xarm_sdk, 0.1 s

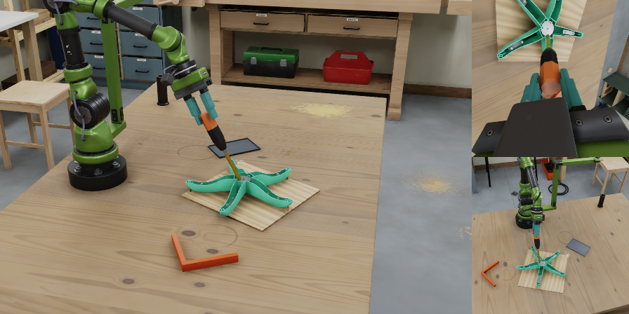R 347 -14 233, 45 -14 -88, 89 1 46, 31. Camera 788 -1380 809, -23 87 -44, 97 25 -1
arm.set_servo_cartesian([346.6, -14.0, 232.6, 152.5, 7.5, 86.8])
arm.set_gripper_position(283)

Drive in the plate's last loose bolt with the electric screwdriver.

arm.set_servo_cartesian([347.2, -13.2, 250.5, 152.3, 7.5, 86.8])
arm.set_gripper_position(192)
